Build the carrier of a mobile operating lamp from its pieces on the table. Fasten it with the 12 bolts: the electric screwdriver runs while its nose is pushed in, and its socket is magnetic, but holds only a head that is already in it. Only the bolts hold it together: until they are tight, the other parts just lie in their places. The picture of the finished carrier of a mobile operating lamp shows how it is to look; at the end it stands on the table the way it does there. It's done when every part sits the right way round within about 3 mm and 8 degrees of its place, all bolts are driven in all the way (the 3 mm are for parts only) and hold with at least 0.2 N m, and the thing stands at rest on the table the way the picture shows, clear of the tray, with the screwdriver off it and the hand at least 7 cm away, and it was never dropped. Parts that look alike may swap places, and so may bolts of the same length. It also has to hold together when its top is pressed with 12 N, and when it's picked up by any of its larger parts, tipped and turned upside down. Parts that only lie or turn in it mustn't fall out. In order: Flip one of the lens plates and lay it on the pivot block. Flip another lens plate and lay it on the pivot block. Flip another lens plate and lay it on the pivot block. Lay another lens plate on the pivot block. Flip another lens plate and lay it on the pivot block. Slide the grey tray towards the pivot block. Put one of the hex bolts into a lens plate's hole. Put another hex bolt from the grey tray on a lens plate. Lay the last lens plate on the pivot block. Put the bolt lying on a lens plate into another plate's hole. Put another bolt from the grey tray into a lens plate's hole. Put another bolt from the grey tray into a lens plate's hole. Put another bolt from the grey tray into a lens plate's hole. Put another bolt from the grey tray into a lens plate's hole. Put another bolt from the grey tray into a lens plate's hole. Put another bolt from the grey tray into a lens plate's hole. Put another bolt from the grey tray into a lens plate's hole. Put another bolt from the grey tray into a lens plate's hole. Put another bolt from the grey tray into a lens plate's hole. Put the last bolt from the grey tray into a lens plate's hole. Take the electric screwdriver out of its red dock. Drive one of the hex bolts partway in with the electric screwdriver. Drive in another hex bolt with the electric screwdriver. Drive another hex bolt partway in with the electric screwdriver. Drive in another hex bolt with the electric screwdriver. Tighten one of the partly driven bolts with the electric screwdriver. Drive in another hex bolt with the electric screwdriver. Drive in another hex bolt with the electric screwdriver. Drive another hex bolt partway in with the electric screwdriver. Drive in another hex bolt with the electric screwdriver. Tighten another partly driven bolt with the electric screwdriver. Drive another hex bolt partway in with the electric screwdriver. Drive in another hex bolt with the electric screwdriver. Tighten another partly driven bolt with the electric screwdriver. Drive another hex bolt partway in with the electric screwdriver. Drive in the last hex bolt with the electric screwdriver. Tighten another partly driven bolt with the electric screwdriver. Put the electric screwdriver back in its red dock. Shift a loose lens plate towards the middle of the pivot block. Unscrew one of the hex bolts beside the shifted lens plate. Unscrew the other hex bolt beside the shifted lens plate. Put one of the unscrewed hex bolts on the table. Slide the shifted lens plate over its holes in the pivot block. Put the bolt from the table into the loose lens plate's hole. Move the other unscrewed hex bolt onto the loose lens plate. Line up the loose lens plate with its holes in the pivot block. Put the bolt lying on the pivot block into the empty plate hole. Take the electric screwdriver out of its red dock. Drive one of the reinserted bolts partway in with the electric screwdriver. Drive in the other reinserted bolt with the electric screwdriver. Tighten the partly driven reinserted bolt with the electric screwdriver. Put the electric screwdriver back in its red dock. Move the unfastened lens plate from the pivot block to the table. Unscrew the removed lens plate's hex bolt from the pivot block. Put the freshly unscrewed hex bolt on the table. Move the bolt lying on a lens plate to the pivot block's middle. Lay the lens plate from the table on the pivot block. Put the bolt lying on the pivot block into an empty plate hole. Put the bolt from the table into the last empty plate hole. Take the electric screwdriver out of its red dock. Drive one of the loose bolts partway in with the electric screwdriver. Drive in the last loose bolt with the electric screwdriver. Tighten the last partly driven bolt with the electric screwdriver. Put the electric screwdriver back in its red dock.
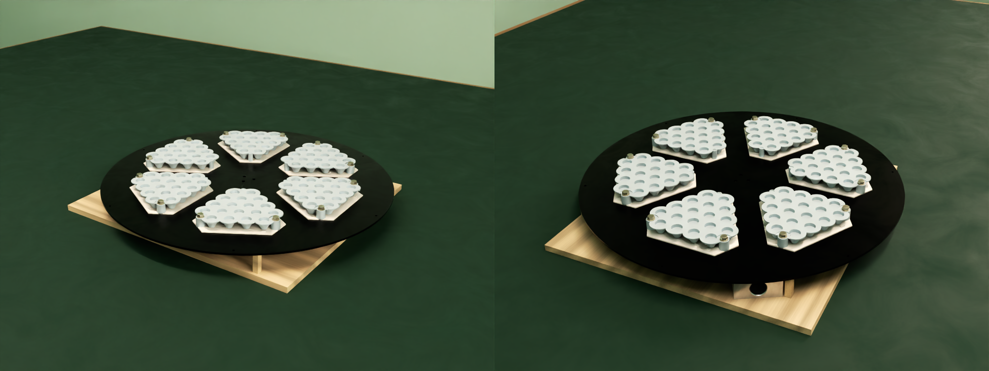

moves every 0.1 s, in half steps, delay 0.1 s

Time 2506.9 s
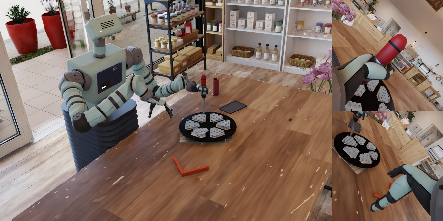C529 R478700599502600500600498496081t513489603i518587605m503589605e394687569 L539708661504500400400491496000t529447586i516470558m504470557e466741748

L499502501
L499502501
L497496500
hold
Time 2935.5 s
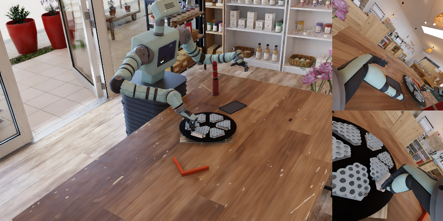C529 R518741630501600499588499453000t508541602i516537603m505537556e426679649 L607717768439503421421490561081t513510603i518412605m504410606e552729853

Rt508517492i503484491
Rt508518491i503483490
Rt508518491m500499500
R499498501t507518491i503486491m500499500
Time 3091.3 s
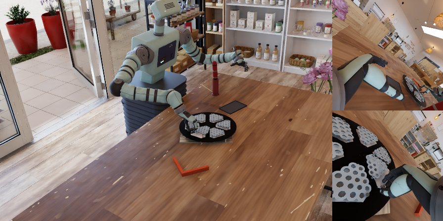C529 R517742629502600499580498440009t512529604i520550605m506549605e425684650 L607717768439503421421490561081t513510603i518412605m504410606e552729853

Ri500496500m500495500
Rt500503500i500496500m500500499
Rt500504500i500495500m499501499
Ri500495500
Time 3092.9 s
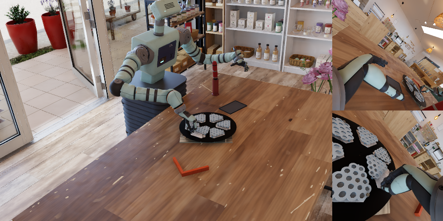C529 R517742629502600499580498440000t513537603i519541605m505546604e425684650 L607717768439503421421490561081t513510603i518412605m504410606e552729853

hold
hold
Rt500504499
hold
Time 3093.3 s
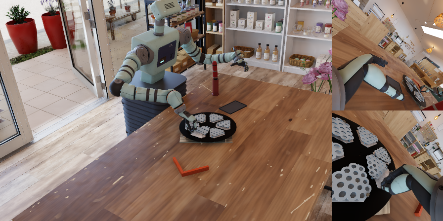C529 R517742629502600499580498440000t513537603i519541605m505545604e425684650 L607717768439503421421490561081t513510603i518412605m504410606e552729853

hold
Ri500498500m500499500
hold
hold
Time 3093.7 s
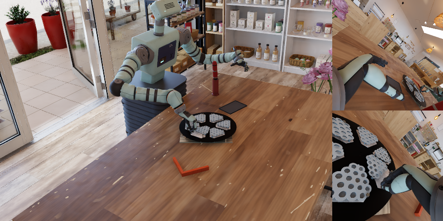C529 R517742629502600499580498440000t513538603i520541605m505544604e425684650 L607717768439503421421490561081t513510603i518412605m504410606e552729853

Rt501503499i499498499m500499500
hold
hold
hold
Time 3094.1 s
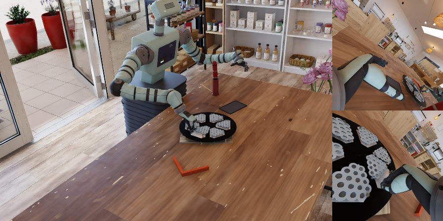C529 R517742629502600499580498440000t513538603i519540605m505543604e425684650 L607717768439503421421490561081t513510603i518412605m504410606e552729853

hold
hold
hold
hold
hold
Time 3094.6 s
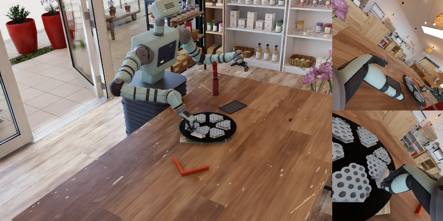C529 R517742629502600499580498440000t513538603i519540605m505543604e425684650 L607717768439503421421490561081t513510603i518412605m504410606e552729853

hold
hold
hold
hold
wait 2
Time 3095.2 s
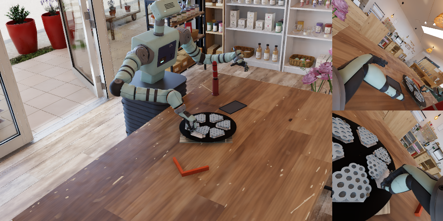C529 R517742629502600499580498440000t513539603i519540605m505543604e425684650 L607717768439503421421490561081t513510603i518412605m504410606e552729853

hold
hold
hold
hold
hold
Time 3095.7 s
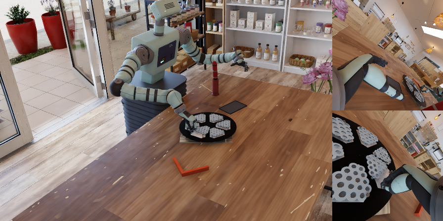C529 R517742629502600499580498440000t513539603i519540605m505543604e425684650 L607717768439503421421490561081t513510603i518412605m504410606e552729853

hold
hold
hold
hold
hold
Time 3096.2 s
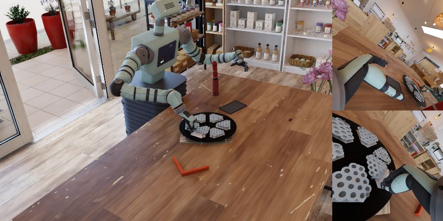C529 R517742629502600499580498440000t513539603i519540605m505543604e425684650 L607717768439503421421490561081t513510603i518412605m504410606e552729853

hold
hold
hold
hold
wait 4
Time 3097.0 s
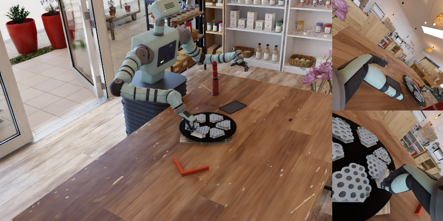C529 R517742629502600499580498440000t513539603i519540605m505543604e425684650 L607717768439503421421490561081t513510603i518412605m504410606e552729853

hold
Rt500497500i500503500m500503500
Rt500491501i502511502m500508501
Rt500487502i502512501m500510501
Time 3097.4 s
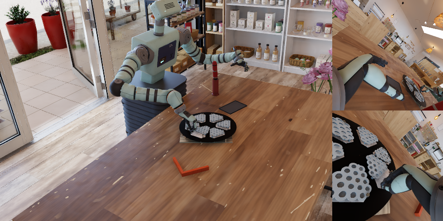C529 R517742629502600499580498440000t513538603i519541605m505544604e425684650 L607717768439503421421490561081t513510603i518412605m504410606e552729853

Ri501510501
hold
Rt500497500i499502500
hold
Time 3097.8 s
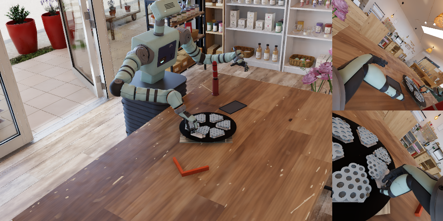C529 R517742629502600499580498440014t513526605i521553606m505553605e425684650 L607717768439503421421490561081t513510603i518412605m504410606e552729853

hold
hold
hold
hold
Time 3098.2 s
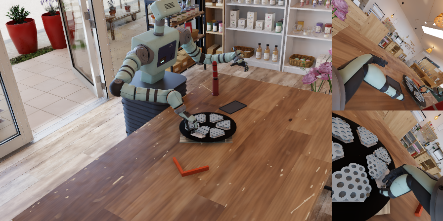C529 R517742629502600499580498440015t513526605i520553606m505553605e425684650 L607717768439503421421490561081t513510603i518412605m504410606e552729853

hold
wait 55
Rt500504500i500495500m500497500
R500498500t500506500i500494500m500495500
Ri500494500
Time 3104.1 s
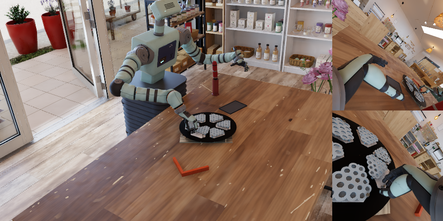C529 R517742629502600499580498440012t513527605i520551606m505552605e425685650 L607717768439503421421490561081t513510603i518412605m504410606e552729853

Rt500505500i500493499m500495500
Rt500505500i500494499m500495500
Rt500505500m500495500
Rt500502500i500499500m500499500
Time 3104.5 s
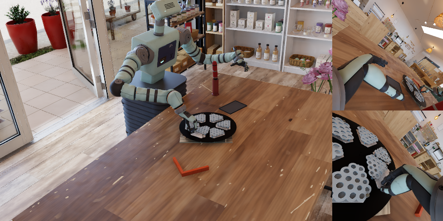C529 R517742629502600499580498440000t513532605i520543605m505546606e425685650 L607717768439503421421490561081t513510603i518412605m504410606e552729853

Rt500502499m500500499
hold
hold
hold
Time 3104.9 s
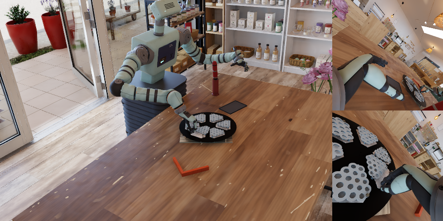C529 R517742629502600499580498440000t513533605i520543605m505547605e425685650 L607717768439503421421490561081t513510603i518412605m504410606e552729853

hold
hold
hold
hold
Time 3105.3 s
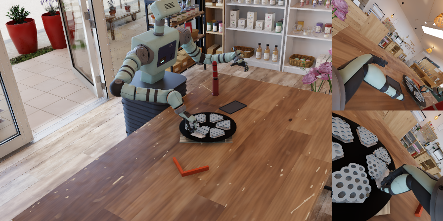C529 R517742629502600499580498440000t513533605i520543605m505547605e425685650 L607717768439503421421490561081t513510603i518412605m504410606e552729853

hold
hold
hold
hold
hold
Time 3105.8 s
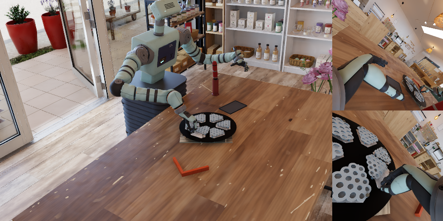C529 R517742629502600499580498440000t513533605i520543605m505547605e425685650 L607717768439503421421490561081t513510603i518412605m504410606e552729853

hold
hold
hold
hold
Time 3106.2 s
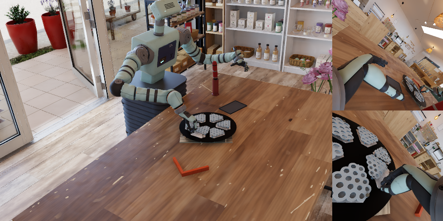C529 R517742629502600499580498440000t513533605i520543605m505547605e425685650 L607717768439503421421490561081t513510603i518412605m504410606e552729853

hold
hold
hold
hold
hold
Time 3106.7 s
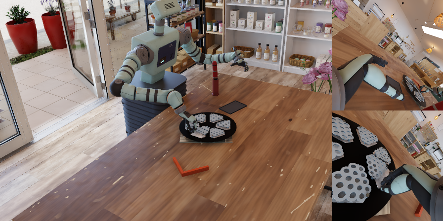C529 R517742629502600499580498440000t513533605i520543605m505547605e425685650 L607717768439503421421490561081t513510603i518412605m504410606e552729853

hold
hold
hold
hold
hold
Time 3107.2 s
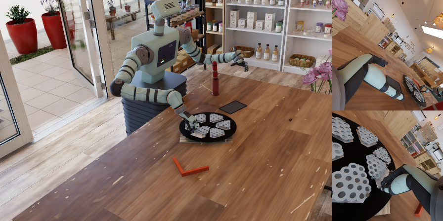C529 R517742629502600499580498440000t513533605i520543605m505547605e425685650 L607717768439503421421490561081t513510603i518412605m504410606e552729853

hold
hold
hold
hold
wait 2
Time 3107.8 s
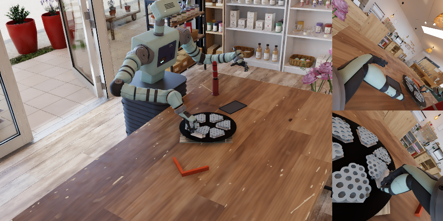C529 R517742629502600499580498440000t513533605i520543605m505547605e425685650 L607717768439503421421490561081t513510603i518412605m504410606e552729853

hold
hold
hold
hold
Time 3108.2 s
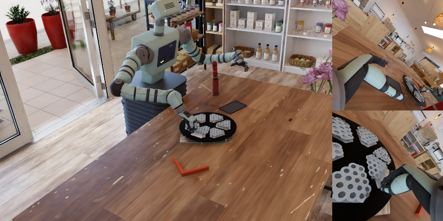C529 R517742629502600499580498440000t513533605i520543605m505547605e425685650 L607717768439503421421490561081t513510603i518412605m504410606e552729853

hold
hold
hold
hold
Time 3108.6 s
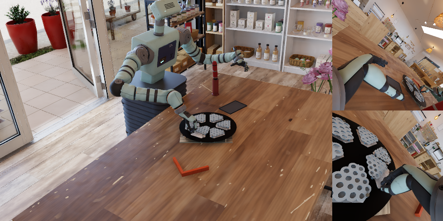C529 R517742629502600499580498440000t513533605i520543605m505547605e425685650 L607717768439503421421490561081t513510603i518412605m504410606e552729853

hold
hold
hold
hold
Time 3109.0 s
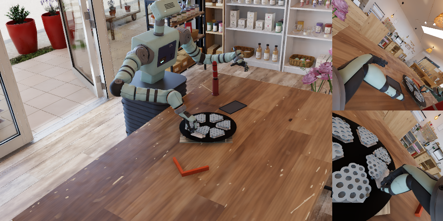C529 R517742629502600499580498440000t513533605i520543605m505547605e425685650 L607717768439503421421490561081t513510603i518412605m504410606e552729853

hold
hold
hold
hold
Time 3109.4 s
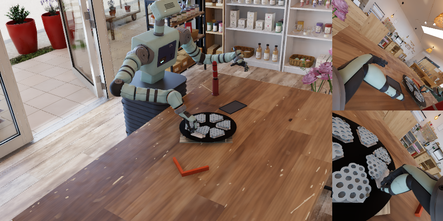C529 R517742629502600499580498440000t513533605i520543605m505547605e425685650 L607717768439503421421490561081t513510603i518412605m504410606e552729853

hold
hold
hold
hold
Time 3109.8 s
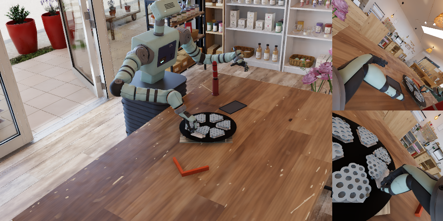C529 R517742629502600499580498440000t513533605i520543605m505547605e425685650 L607717768439503421421490561081t513510603i518412605m504410606e552729853

hold
hold
hold
hold
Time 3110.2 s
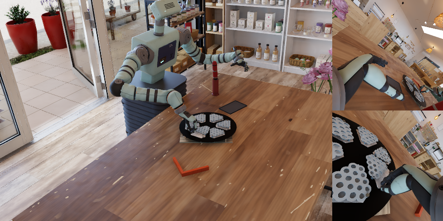C529 R517742629502600499580498440000t513533605i520543605m505547605e425685650 L607717768439503421421490561081t513510603i518412605m504410606e552729853

hold
hold
hold
hold
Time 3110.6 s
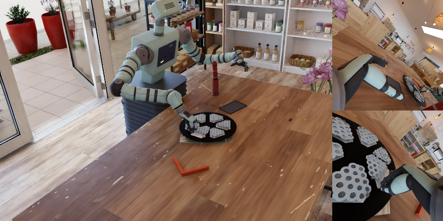C529 R517742629502600499580498440000t513533605i520543605m505547605e425685650 L607717768439503421421490561081t513510603i518412605m504410606e552729853

hold
hold
hold
hold
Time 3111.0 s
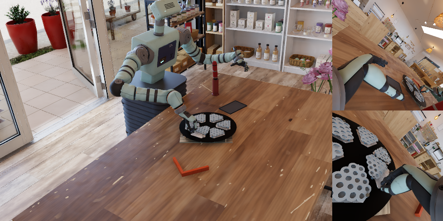C529 R517742629502600499580498440000t513533605i520543605m505547605e425685650 L607717768439503421421490561081t513510603i518412605m504410606e552729853

hold
hold
R500496500500498500500
R499496501500488500500
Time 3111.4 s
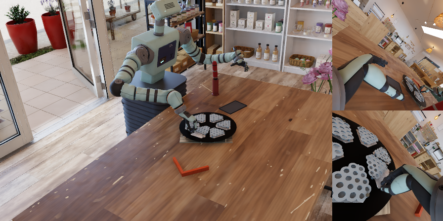C529 R517742629502600499580498440000t513533605i520543605m505547605e425685650 L607717768439503421421490561081t513510603i518412605m504410606e552729853

R499498501500476500500
R499498501500464500500t500502499
R499498501501454499500
R497498500501450499500m500499500
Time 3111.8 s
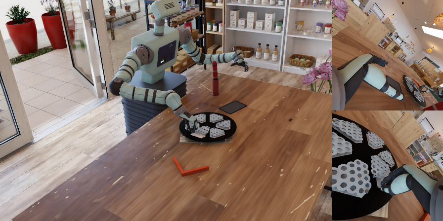C529 R516742629502600500593498463000t513533604i520543605m505547605e424682650 L607717768439503421421490561081t513510603i518412605m504410606e552729853

R497498500500450500500
R499498499500450500500
R500496500500448500500i499499500
R500496500499448499500
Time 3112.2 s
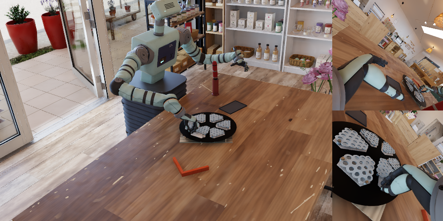C529 R516742628502600501600498501000t513533604i520543605m505546605e426684649 L607717768439503421421490561081t513510603i518412605m504410606e552729853

R500496503499448499500
R500496503500448500500
R500496500500450500500
R500496500500450500500
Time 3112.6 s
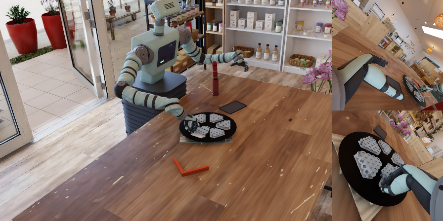C529 R515742628502600501592497539000t513533604i519543606m505546605e432689649 L607717768439503421421490561081t513510603i518412605m504410606e552729853

R499498501499448501500
R499500501499448501500m500499500
R499498501499452501500
R500498500499462501500
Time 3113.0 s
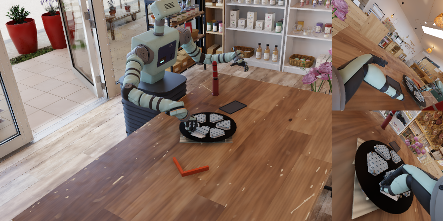C529 R515742627502600502571497571000t513533604i519543606m505546605e442691648 L607717768439503421421490561081t513510603i518412605m504410606e552729853

R500498500500472503500
hold
R499498501499496501500i500499499
hold
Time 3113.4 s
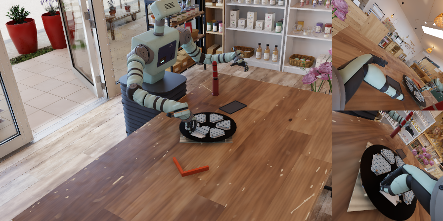C529 R515742627501600502561497579000t513532604i519543606m505545605e446692648 L607717768439503421421490561081t513510603i518412605m504410606e552729854

hold
hold
hold
hold
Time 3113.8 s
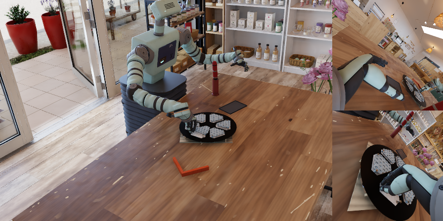C529 R515742627501600502561498579000t513533604i520543605m505545605e446692648 L607717768439503421421490561081t513510603i518412605m504410606e552729854

hold
hold
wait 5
Ri500500501
Rt500501500i500500501
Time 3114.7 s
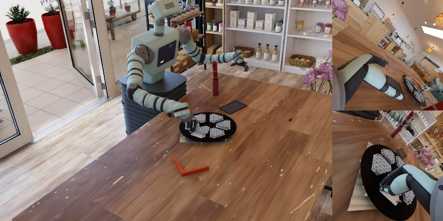C529 R515742627501600502561498579000t513533604i520543605m505545605e446691648 L607717768439503421421490561081t513510603i518412605m504410606e552729854

Rt500499500i500500499m500501500
Rt500498500i500501499m500502500
Rt500498500i500504500m500503500
Rt500497500i500504499m500503500
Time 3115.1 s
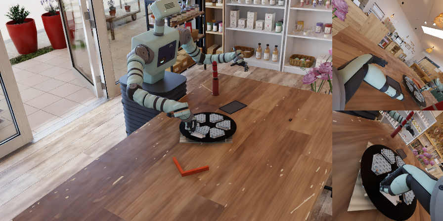C529 R515742627501600502561498579000t514531604i519542605m505547605e446692648 L607717768439503421421490561081t513510603i518412605m504410606e552729854

Rt500494500i501509499m500506500
Rt500496500i500507498
Rt499497500i501512499
Ri500506501
